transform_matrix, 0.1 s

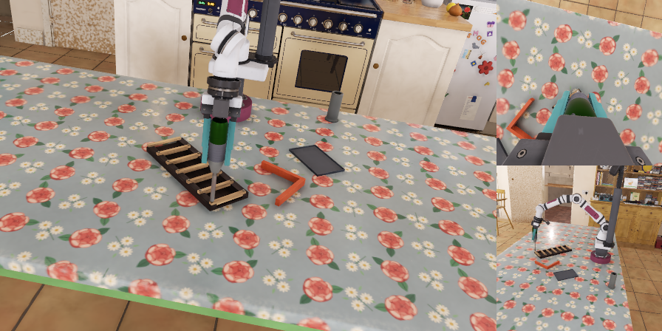R 554 66 143, 23 3 -97, 12 -99 0, 37. Camera 1395 191 644, -86 -6 -51, -13 98 12
matrix: 0.965 0.123 0.232 0.554 0.120 -0.992 0.029 0.066 0.234 0.000 -0.972 0.143; gripper: 0.037

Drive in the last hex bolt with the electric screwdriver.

matrix: 0.965 0.123 0.234 0.554 0.120 -0.992 0.028 0.066 0.235 0.001 -0.972 0.135; gripper: 0.000
